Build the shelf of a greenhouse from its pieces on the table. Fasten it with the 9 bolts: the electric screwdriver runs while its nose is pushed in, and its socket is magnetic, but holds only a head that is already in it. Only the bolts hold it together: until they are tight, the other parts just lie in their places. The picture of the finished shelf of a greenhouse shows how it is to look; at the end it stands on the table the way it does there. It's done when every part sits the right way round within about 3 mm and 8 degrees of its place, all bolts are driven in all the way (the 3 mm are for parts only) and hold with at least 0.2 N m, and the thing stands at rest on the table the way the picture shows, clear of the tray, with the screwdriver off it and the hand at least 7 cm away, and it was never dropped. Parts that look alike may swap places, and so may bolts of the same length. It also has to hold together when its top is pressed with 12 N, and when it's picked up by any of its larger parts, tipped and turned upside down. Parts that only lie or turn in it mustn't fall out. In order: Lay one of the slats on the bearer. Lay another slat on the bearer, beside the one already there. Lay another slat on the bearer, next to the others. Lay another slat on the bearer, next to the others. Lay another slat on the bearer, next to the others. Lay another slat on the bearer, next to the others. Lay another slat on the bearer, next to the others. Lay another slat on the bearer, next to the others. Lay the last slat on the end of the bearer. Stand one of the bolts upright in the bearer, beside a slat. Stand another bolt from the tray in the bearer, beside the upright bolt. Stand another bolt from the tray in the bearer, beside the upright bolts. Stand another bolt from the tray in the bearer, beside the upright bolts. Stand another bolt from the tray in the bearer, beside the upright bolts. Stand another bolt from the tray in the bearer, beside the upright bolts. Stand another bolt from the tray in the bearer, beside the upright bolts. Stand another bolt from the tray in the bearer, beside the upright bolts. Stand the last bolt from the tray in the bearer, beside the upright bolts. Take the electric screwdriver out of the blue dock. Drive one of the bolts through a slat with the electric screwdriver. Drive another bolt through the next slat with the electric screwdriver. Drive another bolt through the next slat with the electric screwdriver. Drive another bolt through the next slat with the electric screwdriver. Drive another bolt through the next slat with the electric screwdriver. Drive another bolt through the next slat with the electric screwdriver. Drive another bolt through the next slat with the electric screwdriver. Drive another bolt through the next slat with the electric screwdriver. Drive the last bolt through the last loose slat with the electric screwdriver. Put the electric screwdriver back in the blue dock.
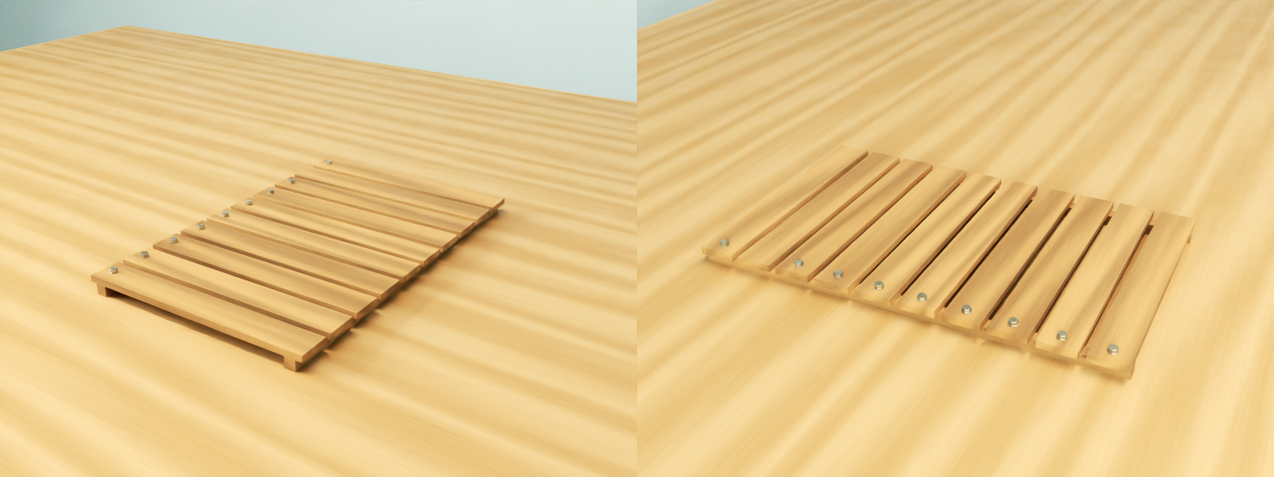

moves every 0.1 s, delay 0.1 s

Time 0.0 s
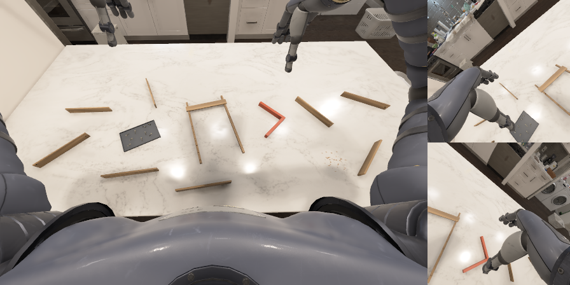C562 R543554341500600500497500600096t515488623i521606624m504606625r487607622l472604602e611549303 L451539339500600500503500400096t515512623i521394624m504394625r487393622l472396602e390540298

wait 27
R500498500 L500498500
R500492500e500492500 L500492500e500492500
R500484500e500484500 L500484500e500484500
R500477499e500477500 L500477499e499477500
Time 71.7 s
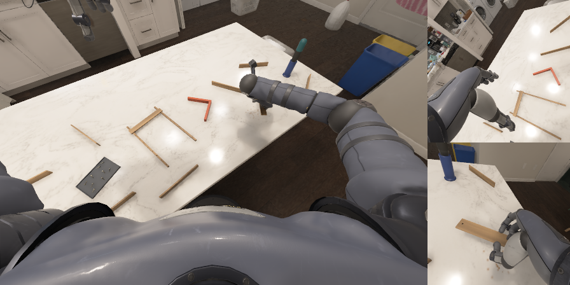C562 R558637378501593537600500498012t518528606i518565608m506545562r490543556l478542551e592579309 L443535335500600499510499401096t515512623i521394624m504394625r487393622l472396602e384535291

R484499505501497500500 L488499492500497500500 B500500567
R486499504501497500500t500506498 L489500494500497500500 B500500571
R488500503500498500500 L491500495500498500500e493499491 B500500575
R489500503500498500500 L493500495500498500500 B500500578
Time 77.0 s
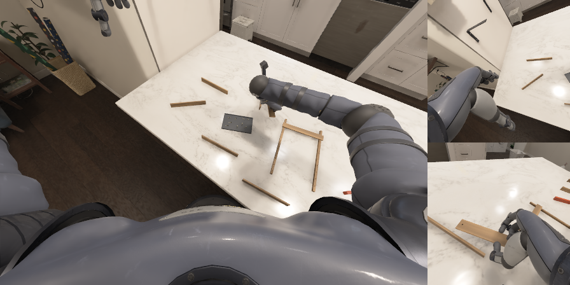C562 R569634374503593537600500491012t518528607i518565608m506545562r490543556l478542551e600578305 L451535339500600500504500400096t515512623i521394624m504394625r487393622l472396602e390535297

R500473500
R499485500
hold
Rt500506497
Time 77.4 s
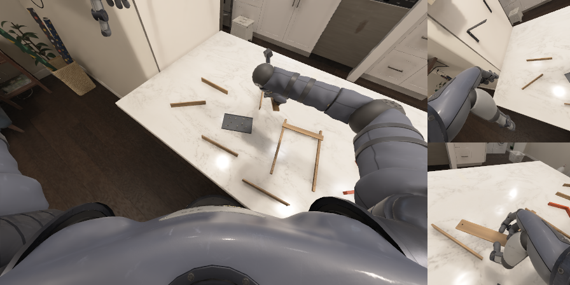C562 R569624374503593537600500491012t518528607i518565608m506545562r490543556l478542551e602574306 L451535339500600500504500400096t515512623i521394624m504394625r487393622l472396602e390535298

hold
hold
hold
R499502498500499500500
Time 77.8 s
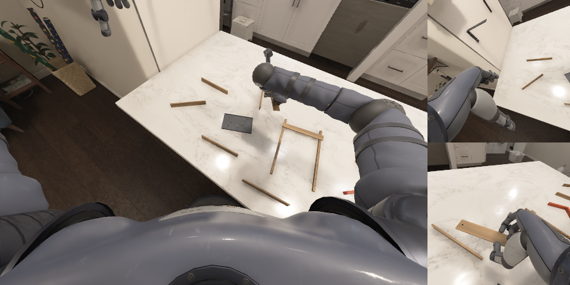C562 R569624374503593537600500491012t518529606i518565608m506545562r490543556l478542551e602574306 L451535339500600500504500400096t515512623i521394624m504394625r487393622l472396602e390535297

R497505496500497500500
R494507494500496500500e501508496
R492509493500495500500e500514494
R492511491500493499500e501517491
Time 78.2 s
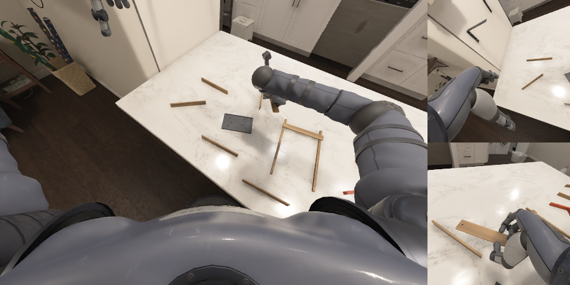C562 R568626372502593537600500494012t518529606i518565608m506545562r490543556l478542551e602576305 L451535339500600500504500400096t515512623i521394624m504394625r487393622l472396602e390535297

R491512489500491499500e503519489
R491511487500490499500e505521486
R493510486500488500500e506523482
R496507485501487500500e508523477
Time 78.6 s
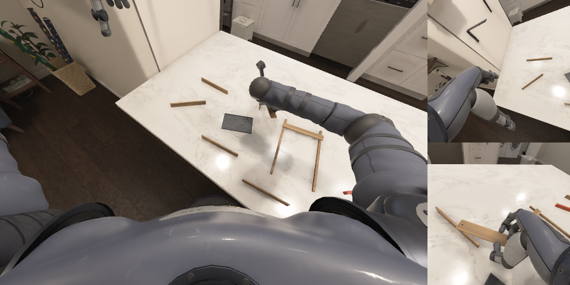C562 R564631368498593537600499507012t518529606i518565608m506545562r490543556l478542551e603584300 L451535339500600500504500400096t515512623i521394624m504394625r487393622l472396602e390535297

R499504485501486499500e510523474
R503501485500485499500e512522471
R508498485500484499500e515519467
R513494486501484499500e517516463
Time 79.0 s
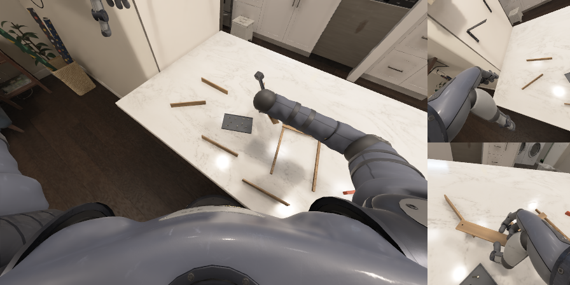C562 R563633361490593536595498530012t518529606i518565608m506545562r490543556l478542551e609595286 L451535339500600500504500400096t515512623i521394624m504394625r487393622l472396602e390535297

R518491487501485499500e518512462
R521489487501486499500e518508462
R523487487501486499500e517505462
R523486488501487499500e516502463
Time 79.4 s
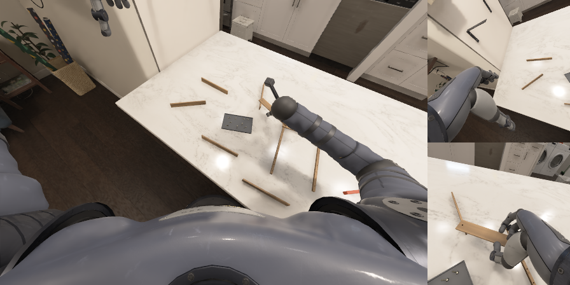C562 R571629355484593534586497550012t518529606i518565608m506545562r490543556l478542551e617599270 L451535339500600500504500400096t515512623i521394624m504394625r487393622l472396602e390535297

R524485489500488499500e514499465
R524484489500489500500e513496467
R524483489501489500500e513495469
R522482489501490499500e511494471
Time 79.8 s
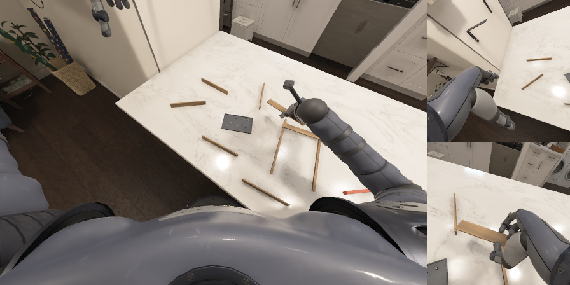C562 R580623351479593531577496563012t518529606i518565608m506545562r490543556l478542551e621599259 L451535339500600500504500400096t515512623i521394624m504394625r487393622l472396602e390535297

R521482489501491499500e509493474
R521482490501491500500e508493476
R519482490500491500500e506494478
R518481490500492499500e505494481
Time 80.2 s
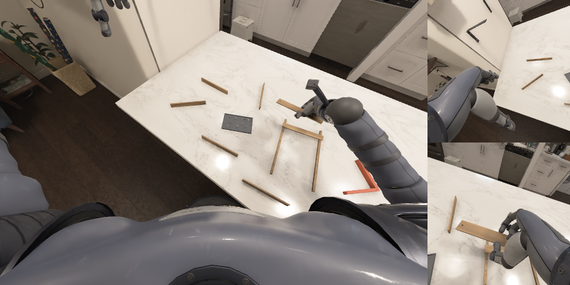C562 R590614346475592529566494575012t518529606i518565608m506545562r490543556l478542551e626595245 L451535339500600500504500400096t515512623i521394624m504394625r487393622l472396602e390535298

R517481491500492499500e504494483
R515482491500492500500
R514481491501492500500e504494486
R513481491501492500500
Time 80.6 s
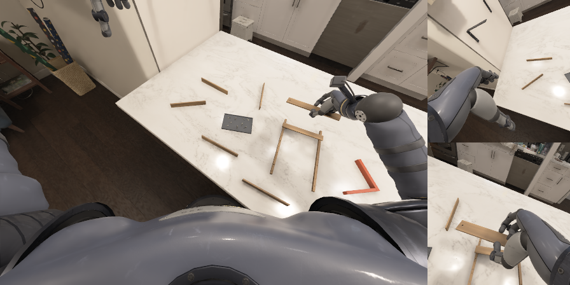C562 R596608342473593526558494582012t518529606i518565608m506545562r490543556l478542551e628593240 L451535339500600500504500400096t515512623i521394624m504394625r487393622l472396602e390535297

R511481492500492500500
R510482493500493499500e504491493
R508484493500494499500
R506486494500495500500e504491494
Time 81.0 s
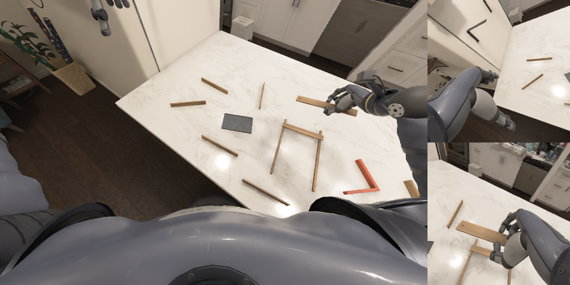C562 R601599338470593524548493588012t518529606i518565608m506545562r490543556l478542551e629590236 L451535339500600500504500400096t515512623i521394624m504394625r487393622l472396602e390535297

R504489496500495500500
R503491497500496500500e504493497
R502494498
R501497499500499500500
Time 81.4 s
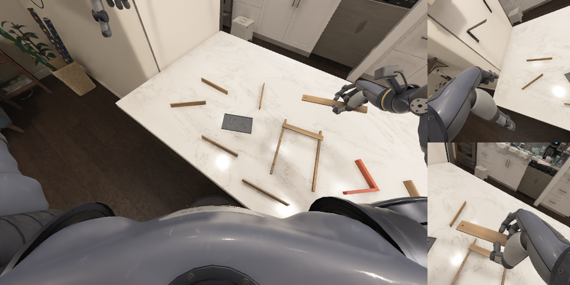C562 R603595336469593522541493591012t518529606i518565608m506545562r490543556l478542551e631587234 L451535339500600500504500400096t515512623i521394624m504394625r487393622l472396602e390535297

hold
hold
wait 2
R500501500
R500508499
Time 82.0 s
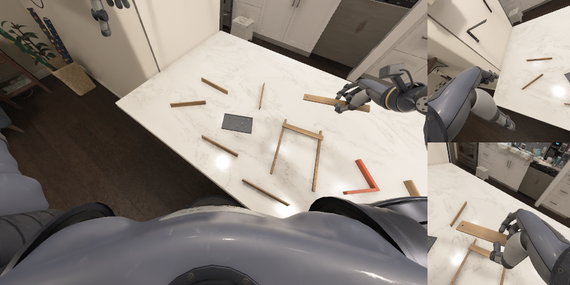C562 R603594336469593521540493591012t518529606i518565608m506545562r490543556l478542551e631587234 L451535339500600500504500400096t515512623i521394624m504394625r487393622l472396602e390535297

R501517499
R501532500
R501543501e489516485
R499548500
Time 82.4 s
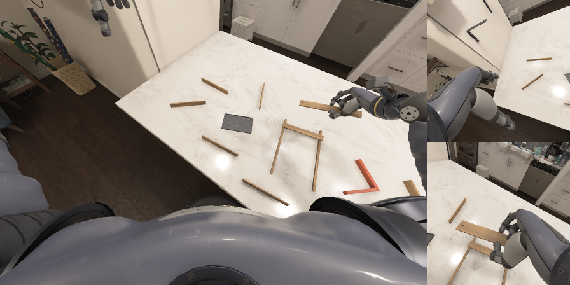C562 R603604336469593521540493591012t518529606i518565608m506545562r490543556l478542551e629590232 L451535339500600500504500400096t515512623i521394624m504394625r487393622l472396602e390535298

R499546500501500500500
R500546500
R501546499
R500544499
